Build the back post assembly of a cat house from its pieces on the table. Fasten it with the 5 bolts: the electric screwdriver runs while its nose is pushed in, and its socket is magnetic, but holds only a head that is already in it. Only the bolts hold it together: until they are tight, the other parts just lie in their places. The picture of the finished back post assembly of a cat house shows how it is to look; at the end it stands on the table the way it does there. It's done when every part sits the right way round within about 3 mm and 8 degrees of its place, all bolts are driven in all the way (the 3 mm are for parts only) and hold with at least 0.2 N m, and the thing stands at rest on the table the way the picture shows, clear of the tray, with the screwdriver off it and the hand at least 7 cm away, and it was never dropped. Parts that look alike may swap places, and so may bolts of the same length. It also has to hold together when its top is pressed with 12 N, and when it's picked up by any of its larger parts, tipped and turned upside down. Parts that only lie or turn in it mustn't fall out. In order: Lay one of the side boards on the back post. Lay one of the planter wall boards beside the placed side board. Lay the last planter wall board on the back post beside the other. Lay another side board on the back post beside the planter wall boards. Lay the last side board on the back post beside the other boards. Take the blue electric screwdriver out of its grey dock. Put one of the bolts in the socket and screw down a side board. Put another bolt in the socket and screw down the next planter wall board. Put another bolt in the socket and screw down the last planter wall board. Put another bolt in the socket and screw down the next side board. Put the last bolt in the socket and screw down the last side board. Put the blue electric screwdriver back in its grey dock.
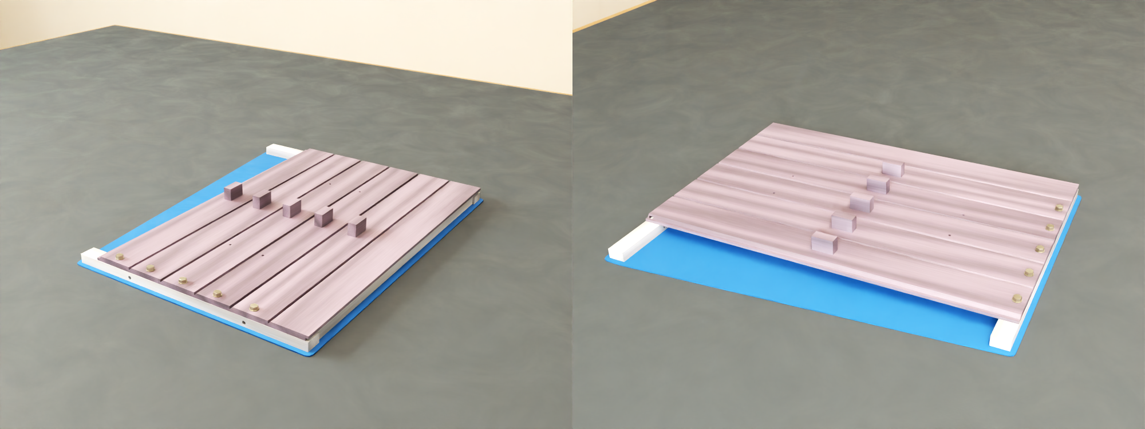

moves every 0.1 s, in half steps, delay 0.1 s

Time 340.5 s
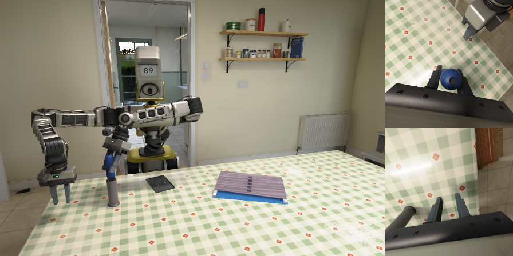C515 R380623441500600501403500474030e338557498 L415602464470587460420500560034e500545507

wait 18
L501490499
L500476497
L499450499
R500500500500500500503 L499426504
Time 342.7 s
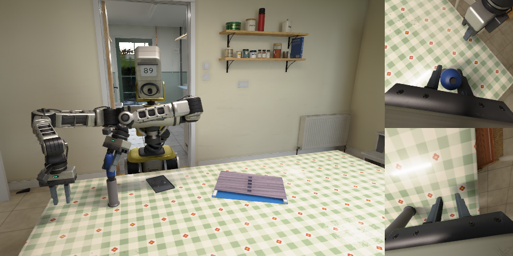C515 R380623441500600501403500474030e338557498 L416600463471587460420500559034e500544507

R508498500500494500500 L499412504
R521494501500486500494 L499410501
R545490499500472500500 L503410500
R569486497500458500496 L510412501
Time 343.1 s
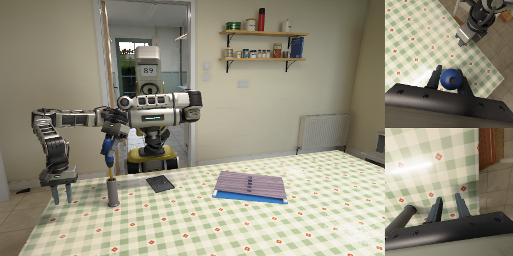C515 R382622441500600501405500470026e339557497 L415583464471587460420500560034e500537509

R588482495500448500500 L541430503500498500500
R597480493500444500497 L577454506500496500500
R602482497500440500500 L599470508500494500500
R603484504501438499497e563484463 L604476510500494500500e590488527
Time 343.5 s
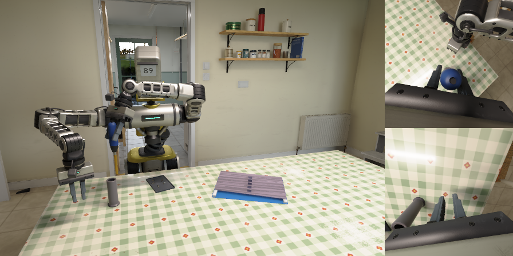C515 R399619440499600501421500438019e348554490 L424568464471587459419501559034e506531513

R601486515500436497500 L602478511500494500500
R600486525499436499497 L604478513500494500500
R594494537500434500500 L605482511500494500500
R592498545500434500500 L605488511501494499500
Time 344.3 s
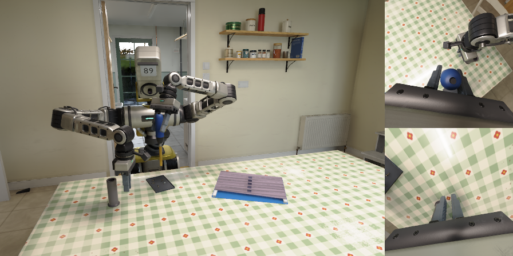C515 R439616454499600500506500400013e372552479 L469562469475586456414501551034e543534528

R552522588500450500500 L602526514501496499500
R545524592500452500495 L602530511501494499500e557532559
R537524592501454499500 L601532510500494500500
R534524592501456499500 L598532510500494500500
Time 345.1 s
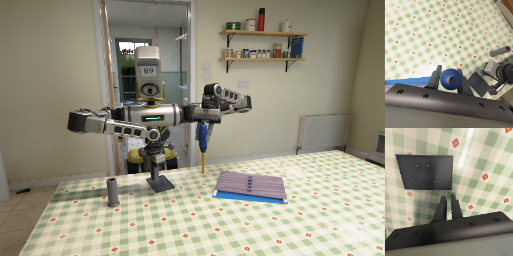C515 R458626492499600500570500429011e390554476 L512574474478586455410500544034e566549552

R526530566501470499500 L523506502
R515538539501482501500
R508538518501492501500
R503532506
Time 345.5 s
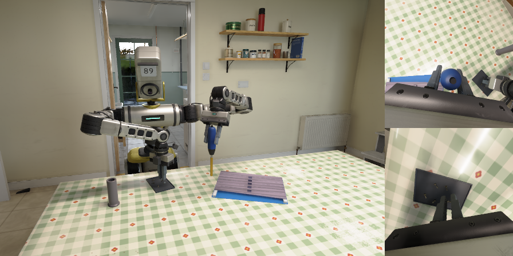C515 R464634507499600500585501447011e403558476 L518577474479587455410501544034e568551556

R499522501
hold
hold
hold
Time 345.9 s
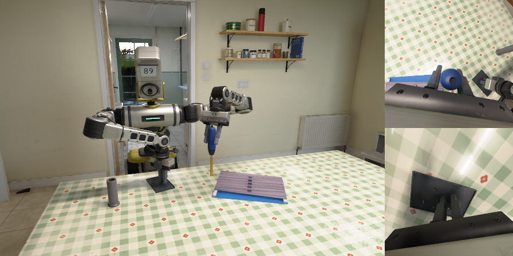C515 R464638507499600501585501447011e403560476 L518577474479587455410501543034e568551556

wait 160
R500492500
R500478500
R493466510499488499500
R485460527499472499500
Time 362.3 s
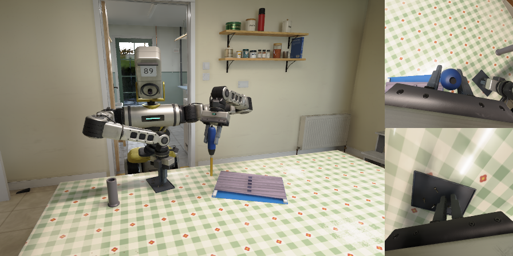C515 R464636507499600501585501447011e403559476 L518577474479587455410501544034e568551556

R483478533499466499500
R488512527500474500500
R493536516500484500500
R497536506
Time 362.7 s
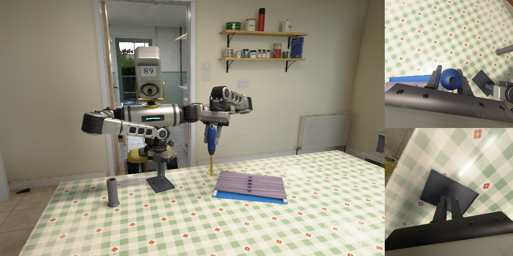C515 R461633513500600500594500467011e403558476 L518577474479587455410501543034e568551556

R499524501
hold
R500502500
hold
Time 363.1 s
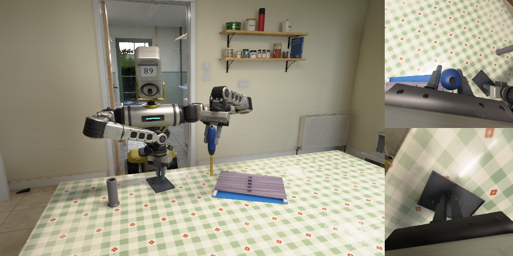C515 R461637514500600500595500468011e403560476 L518577474479587455410501543034e568551556

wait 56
R500504500500504500500
R501510499500506500500
R501512499500506500500
R500510500
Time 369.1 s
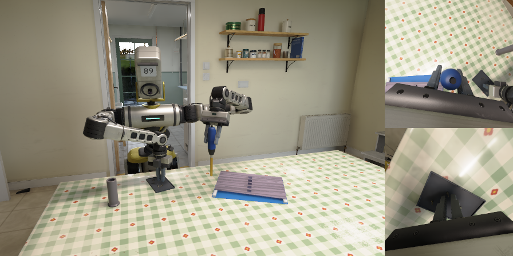C515 R461639513500600499594500465011e404561476 L518577474479587455410501543034e568551556

R499506501
R499504501
hold
R500502500500500500489
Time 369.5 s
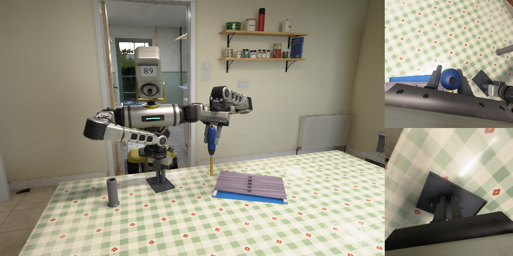C515 R461640513500600499594499465011e404561476 L518577474479587455410501544034e568551556

hold
hold
hold
hold
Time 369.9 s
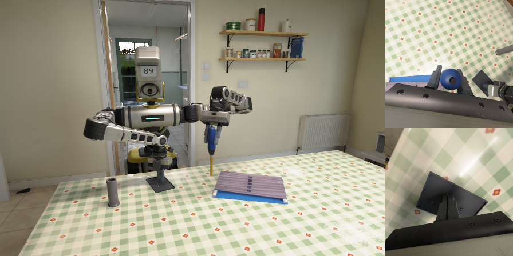C515 R461640514500600500594500465001e404561476 L518577474479587455410501543034e568551556

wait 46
R500496500
R500486500
R508470497506500497500
R524452492517502491500
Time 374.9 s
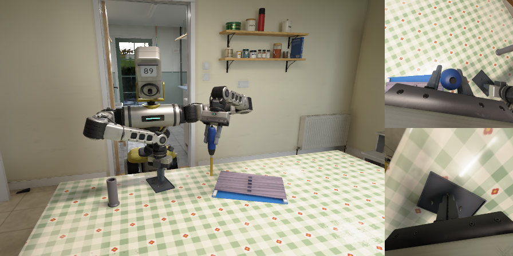C515 R461638514501600500594499465001e404561476 L518577474479587455410501543034e568551556

R546446486529508484500 L500492500
R570454478543510475500 L501480501
R587464472554512469500 L502462507500492500500
R592468466560514466500 L498444517500478500500
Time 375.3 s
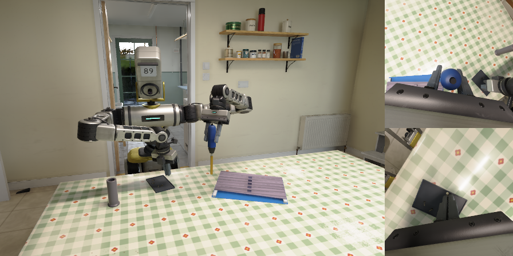C515 R473628510515596525591496459001e397563475 L518574474479587455410501543034e568550556

R592466466558516464500 L495438528500462500500
R594464468558516464500 L495446537499448499500
R594462468558514464500 L496458543499442499500
R594462462558514464500 L494470544500440500500
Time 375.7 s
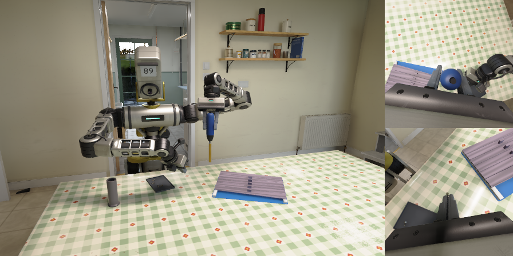C515 R493620503541569559585495447001e397579476 L518562481494587450401501513034e566544557

R588462459556514467500 L496486540501444501500
R581462461551514469500 L498508531500458500500e493478502
R567468470543512475500 L501526520500474500500
R548480482531508482500 L502530510501488501500
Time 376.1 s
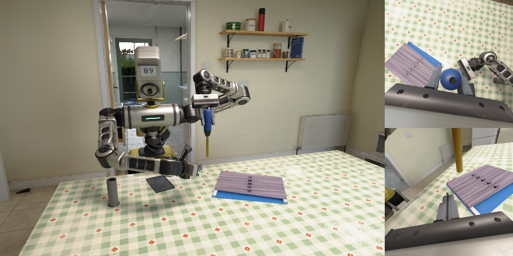C515 R511612494560529574578498437001e410593482 L517561488512586451402501478034e564538557

R527490492518504490500 L501524501
R513494498 L500510500
hold
hold
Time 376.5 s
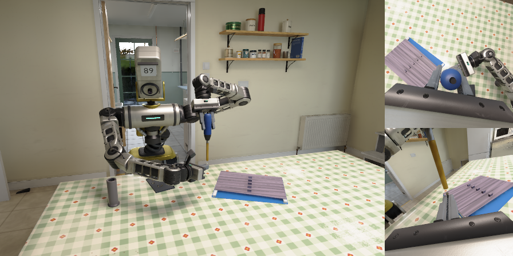C515 R516609492564517575576501435001e418595487 L517566489513587452403501475034e565539557

hold
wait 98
L499500499
L498504496
L498506496
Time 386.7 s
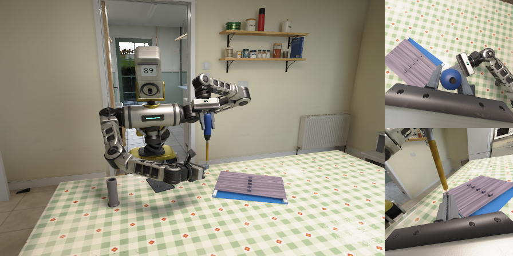C515 R516609492564517575576501435001e418595486 L517566489513587452403501475034e565539557

L499508499
L499508501
L501506501
L500502500
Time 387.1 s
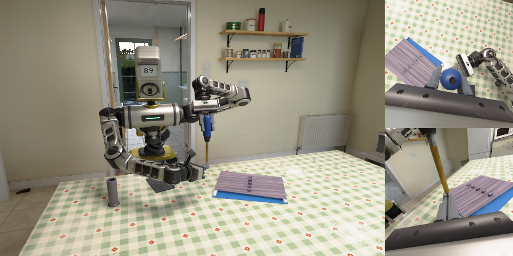C515 R516609492564517575576501435001e418595486 L517568488513587452403501475034e565540556

L501502499
hold
L503500503
L500500503
